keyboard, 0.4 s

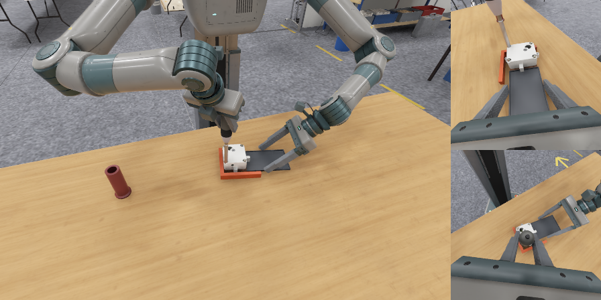R 7 400 525, 23 86 46, 90 0 -44, 32. L 141 571 566, -71 71 -4, -6 -1 100, 96. Base. Camera 589, 0 69 73, 100 0 0

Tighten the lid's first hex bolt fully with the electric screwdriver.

R> d1 r9 w1 x10 L> x10
